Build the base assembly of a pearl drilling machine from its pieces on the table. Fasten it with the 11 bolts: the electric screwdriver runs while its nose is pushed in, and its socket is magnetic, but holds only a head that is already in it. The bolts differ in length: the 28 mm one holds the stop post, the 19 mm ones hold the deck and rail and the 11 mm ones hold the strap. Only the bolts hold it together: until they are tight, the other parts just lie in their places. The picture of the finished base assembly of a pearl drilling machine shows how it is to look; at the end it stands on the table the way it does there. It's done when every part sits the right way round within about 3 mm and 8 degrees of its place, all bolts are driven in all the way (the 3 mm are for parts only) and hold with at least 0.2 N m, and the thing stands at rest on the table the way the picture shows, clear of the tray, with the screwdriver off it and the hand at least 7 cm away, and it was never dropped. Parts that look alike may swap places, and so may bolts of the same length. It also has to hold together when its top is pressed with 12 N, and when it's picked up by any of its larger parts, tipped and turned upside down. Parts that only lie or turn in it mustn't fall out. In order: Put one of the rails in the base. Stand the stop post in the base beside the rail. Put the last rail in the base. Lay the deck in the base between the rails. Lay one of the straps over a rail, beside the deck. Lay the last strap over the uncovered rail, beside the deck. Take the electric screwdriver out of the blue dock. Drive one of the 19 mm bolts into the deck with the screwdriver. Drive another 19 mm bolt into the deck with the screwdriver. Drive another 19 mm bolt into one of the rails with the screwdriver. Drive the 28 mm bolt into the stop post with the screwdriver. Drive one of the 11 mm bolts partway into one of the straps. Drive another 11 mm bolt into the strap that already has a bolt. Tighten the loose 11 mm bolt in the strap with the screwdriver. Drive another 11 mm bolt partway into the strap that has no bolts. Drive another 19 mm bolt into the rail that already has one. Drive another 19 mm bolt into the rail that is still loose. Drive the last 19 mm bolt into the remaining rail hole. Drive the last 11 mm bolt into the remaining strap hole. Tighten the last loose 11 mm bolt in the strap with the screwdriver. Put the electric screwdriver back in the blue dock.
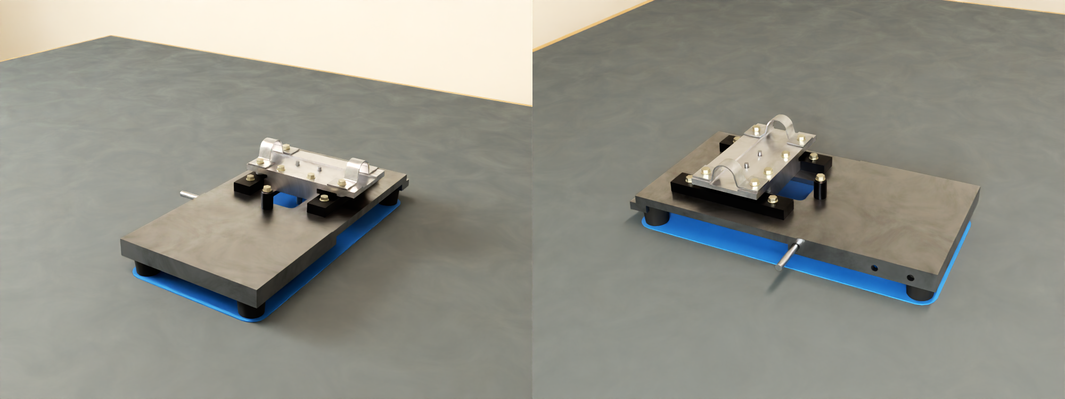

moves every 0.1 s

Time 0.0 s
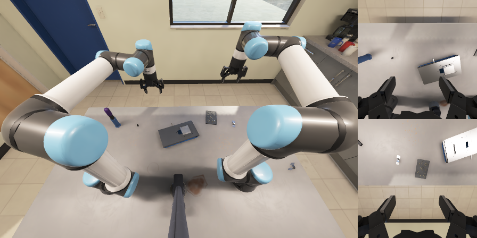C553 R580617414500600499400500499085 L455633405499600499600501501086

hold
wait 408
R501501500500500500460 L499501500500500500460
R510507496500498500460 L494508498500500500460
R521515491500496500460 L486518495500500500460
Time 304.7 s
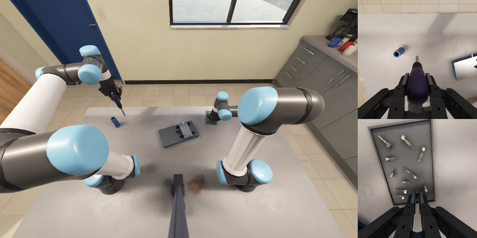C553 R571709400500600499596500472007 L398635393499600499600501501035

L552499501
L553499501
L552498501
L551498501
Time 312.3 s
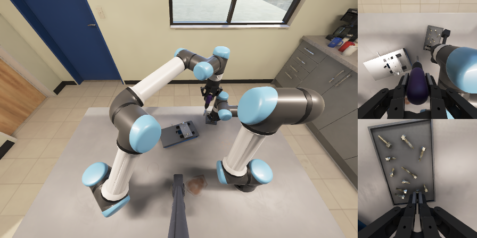C553 R571709400500600499596500472003 L547637395499600499600501501035

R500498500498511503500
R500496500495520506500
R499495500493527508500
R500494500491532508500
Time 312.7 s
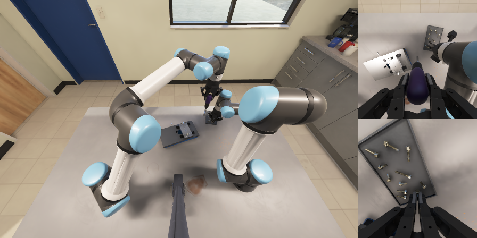C553 R570707400489599493581505441005 L547637395499600499600501501035

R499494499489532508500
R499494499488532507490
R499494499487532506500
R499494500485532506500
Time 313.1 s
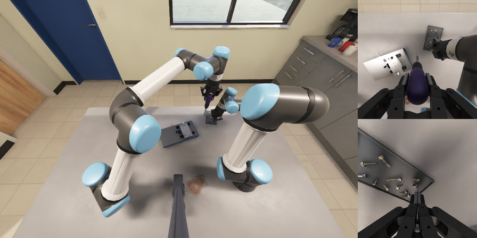C553 R570704400474595484543496410000 L547637395499600499600501501035

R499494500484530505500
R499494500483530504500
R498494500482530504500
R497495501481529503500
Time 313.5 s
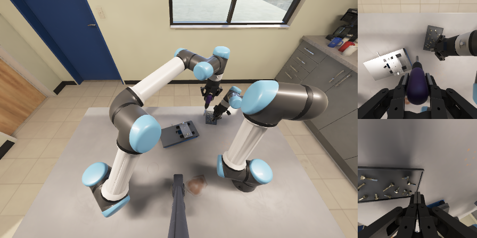C553 R569702400459588475498472404000 L547637395499600499600501501035

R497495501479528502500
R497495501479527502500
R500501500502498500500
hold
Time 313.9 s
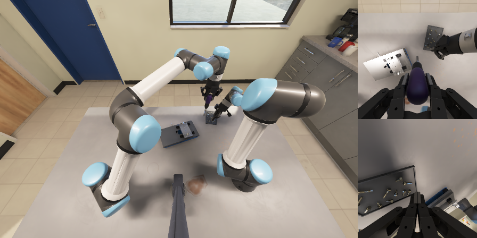C553 R568701400454584472484461409000 L547637395499600499600501501035

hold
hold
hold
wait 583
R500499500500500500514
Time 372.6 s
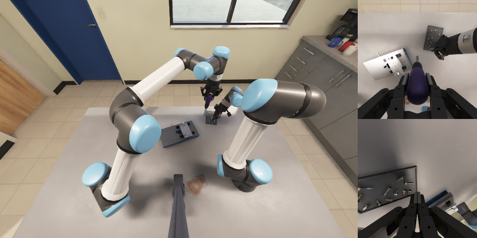C553 R569701400454585472485462409000 L547637395499600499600501501035

R500494507502505498509
R499487516504513495500
R497485525505520492500
R495487532507525491500
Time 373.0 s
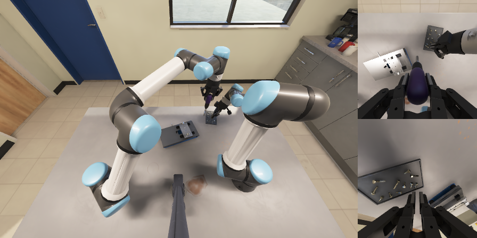C553 R568697407457589484466468411008 L547637395499600499600501501035

R495492537508528493500
R496498540509529494500
R496509538509528496500
R496518531510525497500
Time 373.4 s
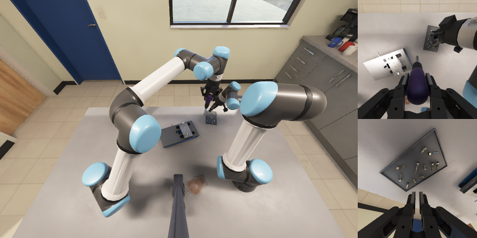C553 R566696423465593511430482430008 L547637395499600499600501501035

R498523520508518498500
R499520510505510499500
R500513504
R499506500
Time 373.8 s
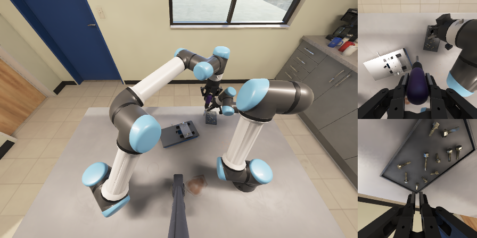C553 R566704429470592524419488443008 L547637395499600499600501501035

hold
R500500500
hold
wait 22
R500502500
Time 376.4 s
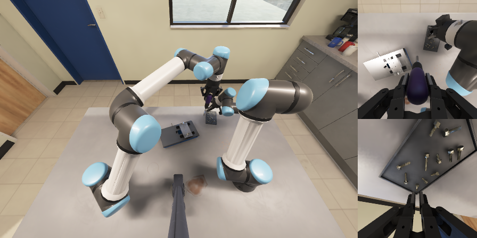C553 R565704429470592524419489443008 L547637395499600499600501501035

R499506500500501500500
R499508500
R500506500
R500504500
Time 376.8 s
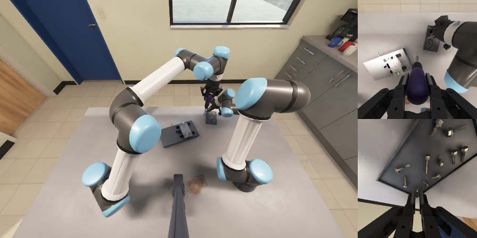C553 R565707429470592524418489444008 L547637395499600499600501501035

R500503500
R500502499
hold
R500500500501500499500
